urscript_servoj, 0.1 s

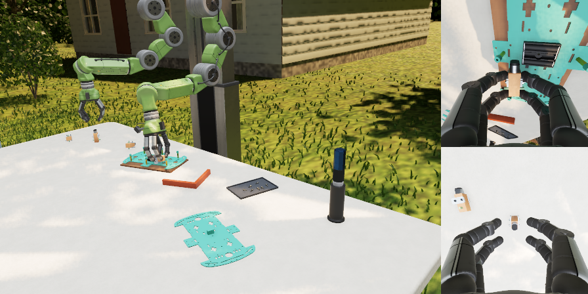R joints 15 -33 75 54 41 -120 -119, 425 -286 118, -1 0 -100, -83 56 1, 42, tips 18 -29 146, 18 29 146, -18 29 146, -18 -29 146. L joints -2 -29 49 70 16 -104 58, 417 257 43, 8 28 -96, -92 -36 -18, 19, tips 18 17 146, 18 -18 146, -18 -15 146, -18 14 146. Torso joints 785. Base. Camera 1157 1428 550, -64 -70 -33, -72 69 -5
servoj([0.2534, -0.5697, 1.3100, 0.9478, 0.7144, -2.0947, -2.0832]) # right
rq_move(171) # right
set_thumb([0.018, -0.029, 0.146]) # right
set_index([0.018, 0.029, 0.146]) # right
set_middle([-0.018, 0.029, 0.146]) # right
set_ring([-0.018, -0.029, 0.146]) # right
servoj([-0.0317, -0.5069, 0.8637, 1.2172, 0.2871, -1.8118, 1.0043]) # left
rq_move(217) # left
set_thumb([0.018, 0.017, 0.146]) # left
set_index([0.018, -0.018, 0.146]) # left
set_middle([-0.018, -0.015, 0.146]) # left
set_ring([-0.018, 0.014, 0.146]) # left
set_torso([0.785])
set_base([0.000, 0.000, 0.0000])

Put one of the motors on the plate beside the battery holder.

servoj([0.2531, -0.5687, 1.3099, 0.9467, 0.7145, -2.0951, -2.0827]) # right
rq_move(170) # right
set_index([0.018, 0.028, 0.146]) # right
servoj([-0.0047, -0.4349, 0.8773, 1.1261, 0.3699, -1.9099, 1.0046]) # left
rq_move(255) # left
set_thumb([0.018, 0.005, 0.141]) # left
set_index([0.018, -0.001, 0.139]) # left
set_middle([-0.018, -0.001, 0.140]) # left
set_ring([-0.018, -0.001, 0.140]) # left
set_base([0.000, 0.000, 0.0001])
